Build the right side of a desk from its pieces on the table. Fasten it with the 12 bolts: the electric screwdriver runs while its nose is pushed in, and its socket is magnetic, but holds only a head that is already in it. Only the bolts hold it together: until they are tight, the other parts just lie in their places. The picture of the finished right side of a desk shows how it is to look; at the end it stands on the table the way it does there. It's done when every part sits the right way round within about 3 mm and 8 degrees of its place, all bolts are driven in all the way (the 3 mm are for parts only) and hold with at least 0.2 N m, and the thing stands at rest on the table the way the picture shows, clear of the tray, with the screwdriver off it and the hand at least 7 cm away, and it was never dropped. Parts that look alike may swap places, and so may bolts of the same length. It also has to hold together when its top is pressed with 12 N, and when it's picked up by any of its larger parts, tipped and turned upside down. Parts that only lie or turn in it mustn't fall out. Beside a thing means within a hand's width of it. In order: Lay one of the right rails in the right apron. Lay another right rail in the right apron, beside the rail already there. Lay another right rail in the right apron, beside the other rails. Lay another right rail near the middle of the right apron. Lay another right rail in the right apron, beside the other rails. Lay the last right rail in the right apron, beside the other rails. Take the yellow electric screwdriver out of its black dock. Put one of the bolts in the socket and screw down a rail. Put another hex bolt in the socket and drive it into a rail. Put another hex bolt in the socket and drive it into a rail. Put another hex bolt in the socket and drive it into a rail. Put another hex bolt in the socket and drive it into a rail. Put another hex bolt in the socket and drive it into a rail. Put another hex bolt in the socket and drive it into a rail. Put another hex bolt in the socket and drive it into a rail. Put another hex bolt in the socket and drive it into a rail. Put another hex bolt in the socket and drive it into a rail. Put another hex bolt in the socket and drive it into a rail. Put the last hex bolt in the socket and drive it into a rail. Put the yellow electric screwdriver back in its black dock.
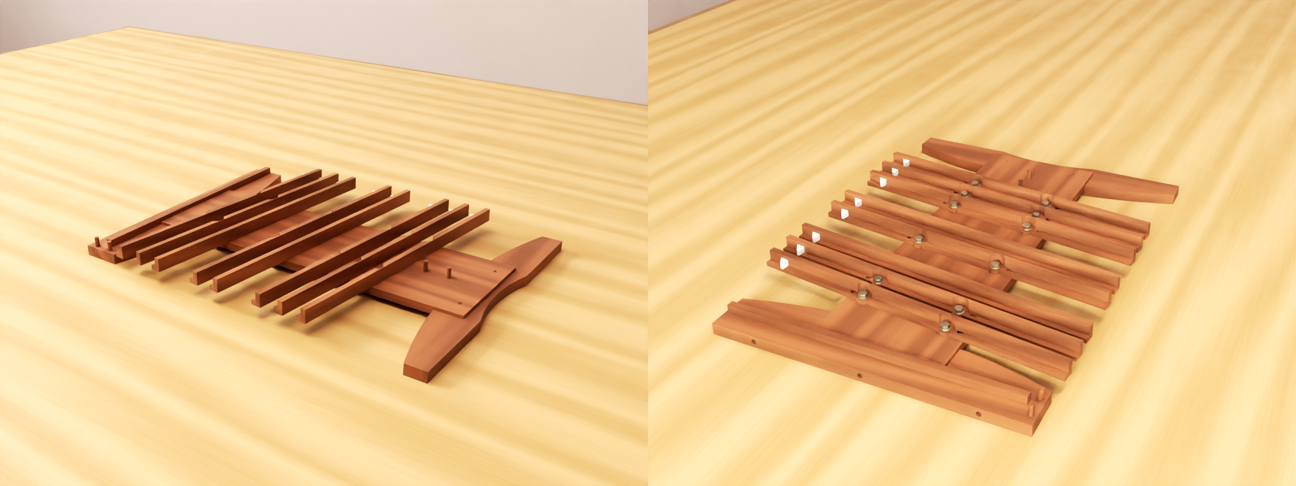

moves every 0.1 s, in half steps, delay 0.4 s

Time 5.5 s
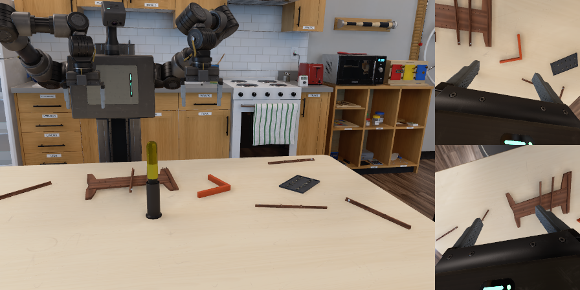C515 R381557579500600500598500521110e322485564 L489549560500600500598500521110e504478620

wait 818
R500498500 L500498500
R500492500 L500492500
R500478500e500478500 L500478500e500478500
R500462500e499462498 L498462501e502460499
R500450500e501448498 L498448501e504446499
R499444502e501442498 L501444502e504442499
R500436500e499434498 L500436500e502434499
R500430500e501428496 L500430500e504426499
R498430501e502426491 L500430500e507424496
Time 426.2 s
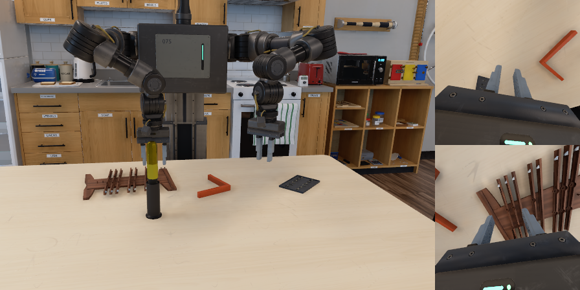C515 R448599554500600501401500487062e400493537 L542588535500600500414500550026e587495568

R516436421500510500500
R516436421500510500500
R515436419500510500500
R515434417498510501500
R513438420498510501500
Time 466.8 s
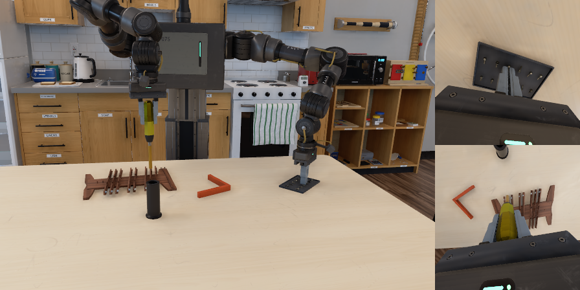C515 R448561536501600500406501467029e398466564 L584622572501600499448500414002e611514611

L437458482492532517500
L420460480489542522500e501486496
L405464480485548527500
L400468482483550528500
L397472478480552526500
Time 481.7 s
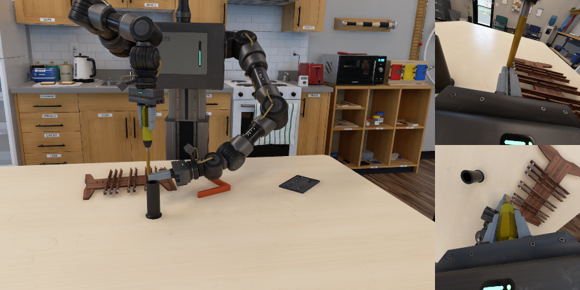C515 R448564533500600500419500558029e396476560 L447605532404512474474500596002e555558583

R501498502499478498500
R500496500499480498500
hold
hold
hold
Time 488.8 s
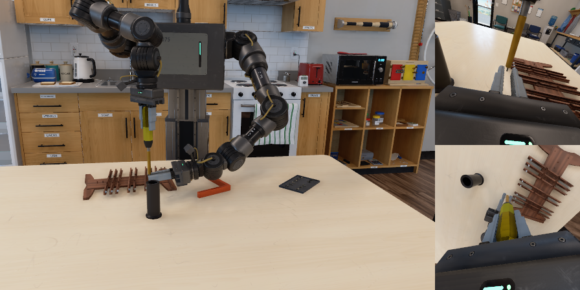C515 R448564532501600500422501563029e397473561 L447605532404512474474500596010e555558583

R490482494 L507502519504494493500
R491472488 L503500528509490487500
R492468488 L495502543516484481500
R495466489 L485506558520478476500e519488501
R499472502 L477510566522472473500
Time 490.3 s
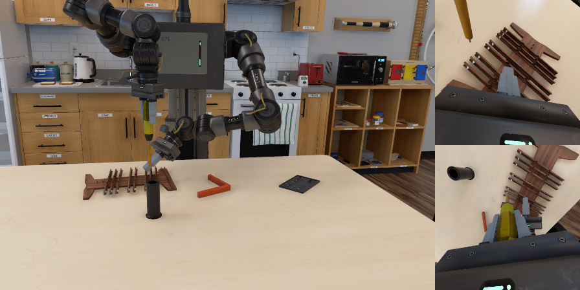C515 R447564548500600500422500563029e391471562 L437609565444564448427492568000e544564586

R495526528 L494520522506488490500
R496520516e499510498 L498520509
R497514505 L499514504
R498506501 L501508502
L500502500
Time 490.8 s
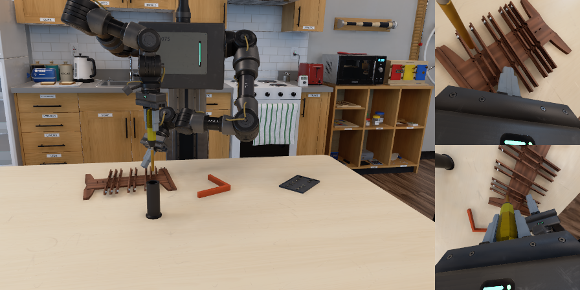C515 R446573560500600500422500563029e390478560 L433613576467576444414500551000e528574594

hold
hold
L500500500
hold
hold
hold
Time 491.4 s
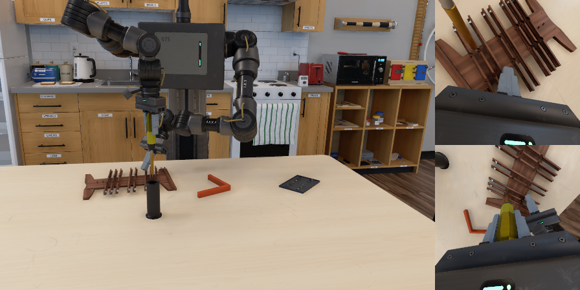C515 R445575561500600501422500563029e390479560 L433615576468577444414500550000e528574593

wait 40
R500500500
R498504499
R495508497
R495508497
R498508499
R500506500
R500506500
R502504499
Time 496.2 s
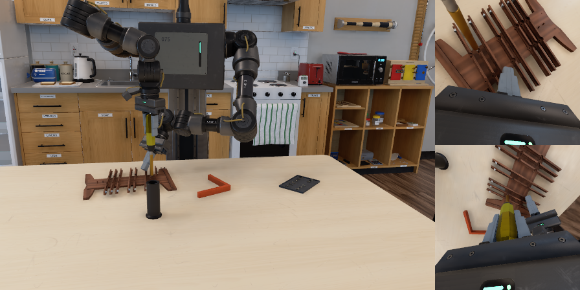C515 R444577560500600501422500563029e390480560 L433615576468577444414500551000e528574593

R502504499
R501504502
hold
R500500500
hold
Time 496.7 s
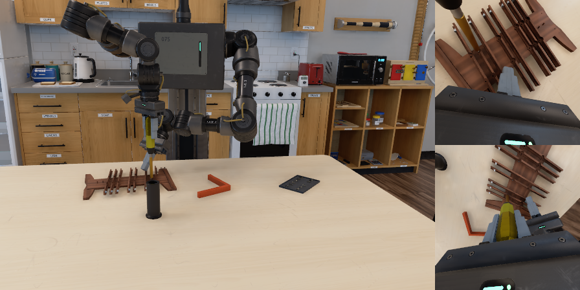C515 R444579560500600501422500563029e390482559 L433615576468577444414500551000e528574593

hold
R501498502
R499498502
hold
hold
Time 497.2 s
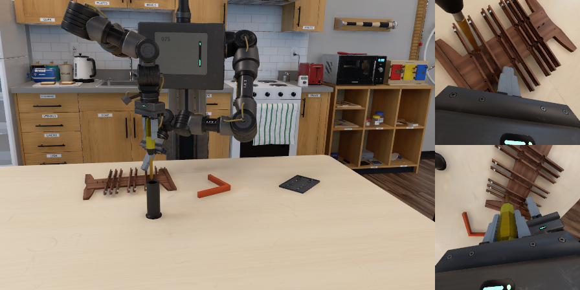C515 R444579560500600501422500563029e390482559 L433615576468577444414500551000e528574593

R500498500
R500500500
hold
R500502500
R500502500
R500504500
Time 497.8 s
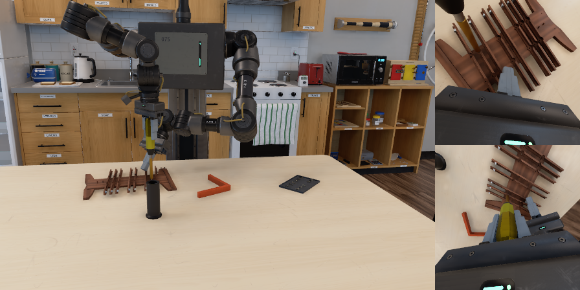C515 R444579560500600501422500563029e390482559 L433615576468577444414500551000e528574593

R500502500
R500504500
R500504500
R501506502
R499508502
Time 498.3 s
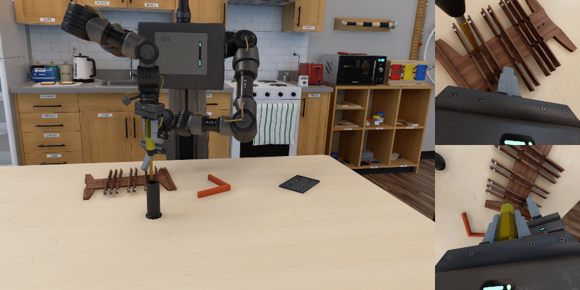C515 R444581560500600501422500563029e390483559 L433615576468577444414500551000e528574593

R500498500
hold
hold
hold
hold
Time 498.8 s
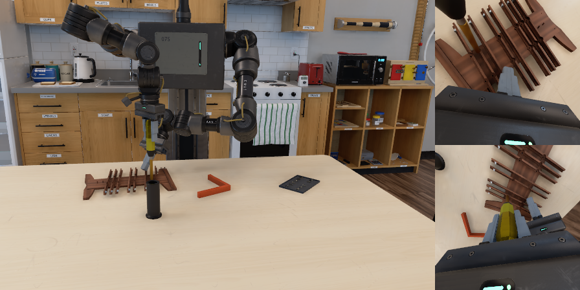C515 R444581560500600500422500563029e390483559 L433615576468577444414500551000e528574593

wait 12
R498504501 L500504500
R498508501 L500506500
R498510501 L500506500
R500510500 L501506502
L501506502
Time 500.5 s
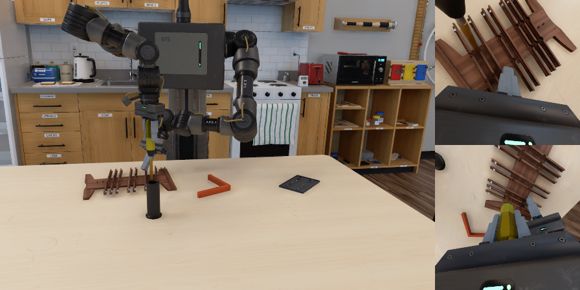C515 R444581560500600501422500563029e390483559 L433615576468577444414500551000e528573593

L502504499
L502506499
hold
R500508500
hold
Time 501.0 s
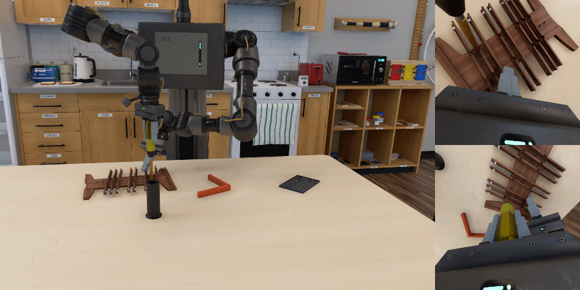C515 R444581560500600501422500563029e390484559 L433616576467576444414500551000e528573592

hold
R499508498
hold
hold
hold
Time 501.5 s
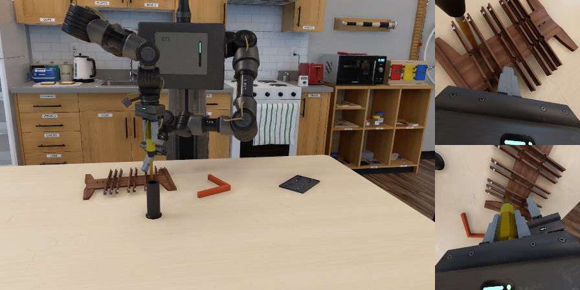C515 R445582560500600500422500563029e390484559 L433616576467576444414500551000e528573592

hold
hold
R500508500
hold
hold
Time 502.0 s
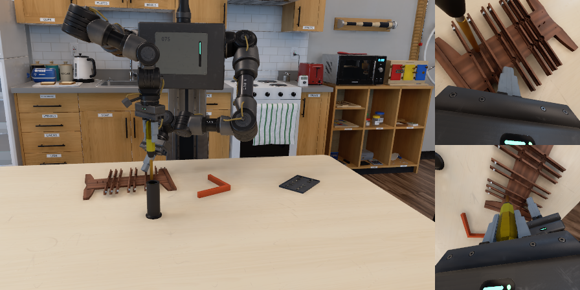C515 R445582560500600501422499563029e390484559 L433616576467576444414500551000e528573592

R500508500
hold
R499510498
hold
hold
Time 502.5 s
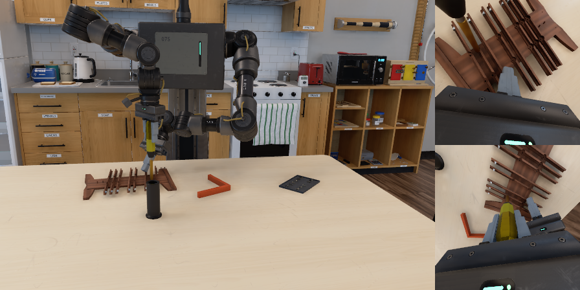C515 R445582560500600500422500563029e390484559 L433616576467576444414500551000e528573592

R498508501
hold
R499510498
R499510498500500500500
hold
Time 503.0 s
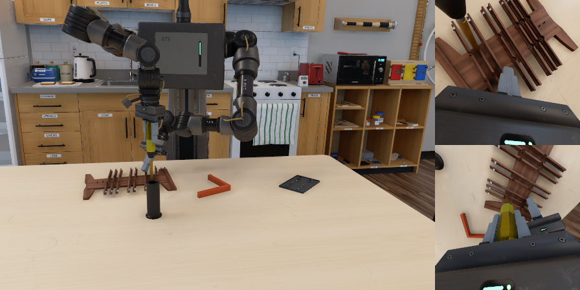C515 R445582560500600501422499563029e390485559 L433616576467576444414500551000e528573592

hold
hold
hold
hold
hold
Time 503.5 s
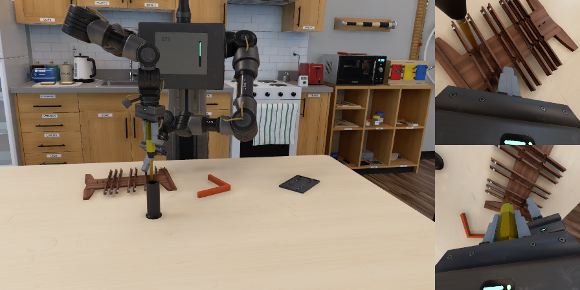C515 R445582560500600500422500562029e390485559 L433616576467576444414500551000e528573592

hold
hold
R499508498
hold
hold
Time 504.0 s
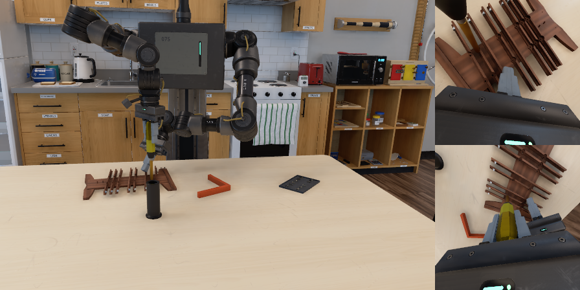C515 R444582560500600500422500562029e390485559 L433616576467576444414500551000e528573592

hold
hold
hold
hold
hold
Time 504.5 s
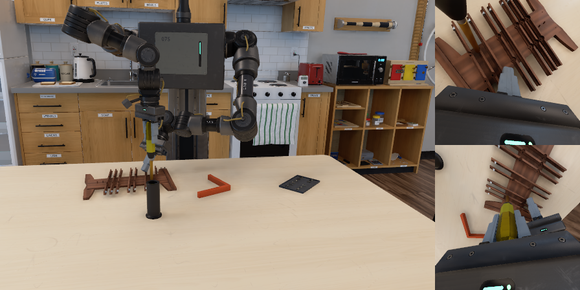C515 R444582560500600501422500562029e390485559 L433616576467576444414500551000e528573592

hold
hold
hold
hold
hold
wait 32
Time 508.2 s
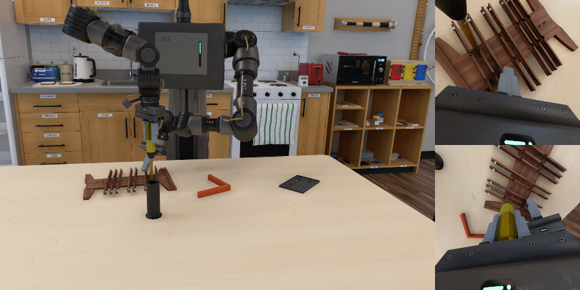C515 R444582560500600501422500562029e390485559 L433616576467576444414500551000e528573592

hold
hold
hold
hold
hold
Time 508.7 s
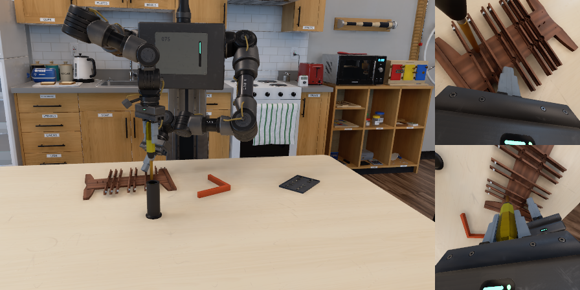C515 R444582560500600501422500563029e390485559 L433616576467576444414500551000e528573592

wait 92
R499504498
R499500498
R499494498
R499488498
R499482498
R498474499
R498472501
R499474498500498500500
R503470489500492500500
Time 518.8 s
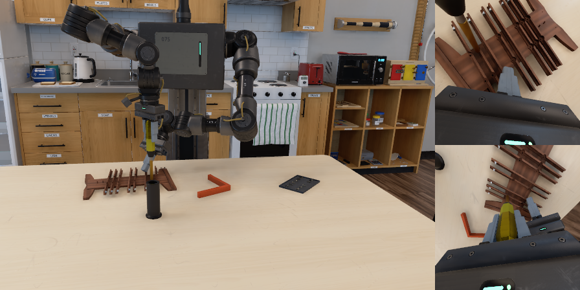C515 R444580560500600501422500563029e390483559 L433616576467576444414500551000e528573592

R508464475500484500500
R514456453500472500500 L502502499
R516456429500460500500 L502494499
R516458415499452498500e527466507 L506484490500498500514
R515466417498452499500 L508474475497496503509
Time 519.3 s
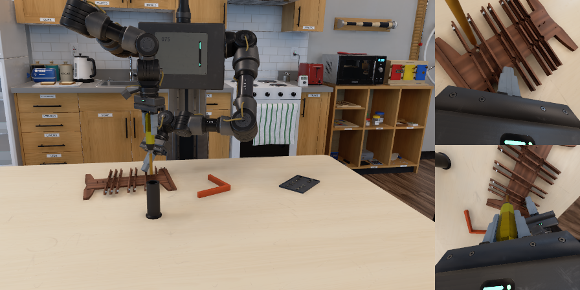C515 R445573558500600500419500558029e389478560 L433616576467576444414500551000e528573592

R512472430498460499500 L517474454493494506500
R508480452498472501500 L527482431492490508500
R505488472498484501500 L538492413490488509500
R503494489 L548500402487486512500e541444445
L555502404487484514500
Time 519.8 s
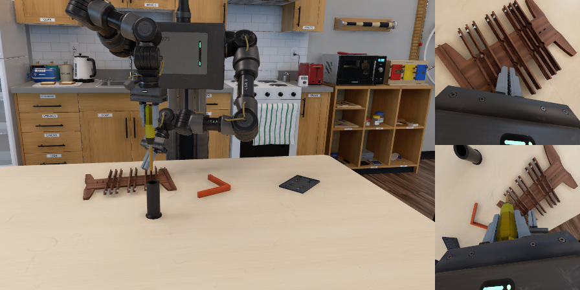C515 R449563539501600500403501524029e396471562 L435612571467575442413499548008e530571591

L563500410488484516500
L569496417490484515500
L575490419492484515500
L580486427492482517500
L587484431493482519500
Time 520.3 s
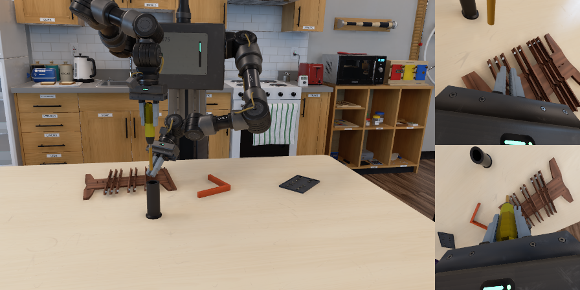C515 R449562535501600500401501517029e398470562 L448611548468565431407494537008e541558579

L591482440496484518500
L599476444498484517500
L602472456499482519500
L606474469501482518500
L605474484505482517500
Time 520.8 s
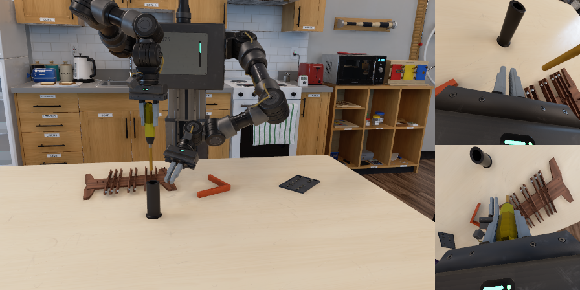C515 R449562535501600500401501517029e397470562 L469608529470556422405481523008e557550578

L604472494507482519500e585464537
L601472504509484518500
L606472509511484516500
L605474513514482515500
L600478518517482516500
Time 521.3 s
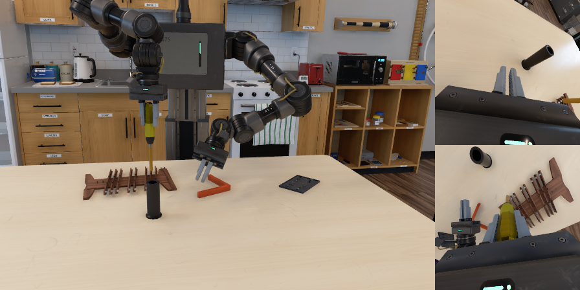C515 R449562535501600500401501517029e397470562 L496601522474553419407465507008e579543586

L600482527519482516500e567442548
L603486534522482513500
L601492545526482512500
L600498554528480511500
L599504560530480511500
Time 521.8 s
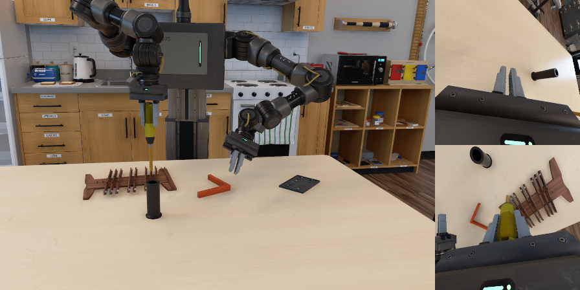C515 R449562535501600500401501517029e397470562 L522595526478560423413452488008e599530599

L596506563533478508500
L591510567537478507500
L586516572540478504500
L579524578542478503500
L572530582544478501500e509474516
